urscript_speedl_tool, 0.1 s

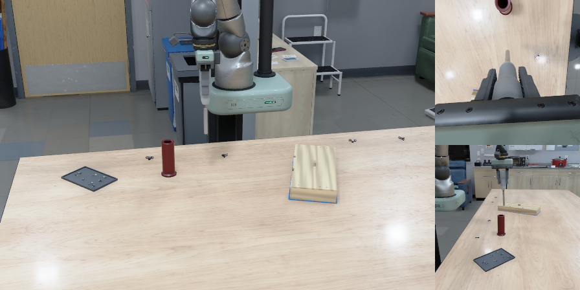R -38 501 1594, 1 100 -4, -9 4 100, 35. Base. Camera 771, 0 39 92, 100 0 0

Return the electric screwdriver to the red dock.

speedl(in_tool([0.132, -0.018, -0.016, -0.09, 0.04, 0.66]), a=5)
rq_move(255)
set_base([0.000, 0.000, 0.00])
